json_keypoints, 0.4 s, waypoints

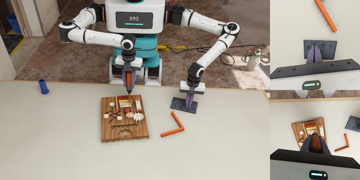R 407 -10 172, 0 0 -100, 17 99 0, 33. L 391 326 15, 1 -1 -100, -8 -100 1, 2. Base. Camera 1364 76 975, -75 -4 -66, -6 100 0
{"right": {"points": [406.8, -10.2, 292.3, 402.0, -36.5, 172.3, 411.0, 16.2, 172.3]}, "left": {"points": [390.5, 326.6, 135.1, 390.3, 314.8, 15.1, 392.1, 337.0, 15.0]}, "base": [0.0, 0.0, 0.000]}

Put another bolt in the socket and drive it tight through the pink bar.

{"right": {"points": [404.7, -11.2, 292.1, 400.9, -32.6, 172.1, 408.2, 10.3, 172.1]}, "left": {"points": [390.0, 326.7, 134.1, 390.0, 313.1, 14.2, 392.0, 338.2, 14.0]}}
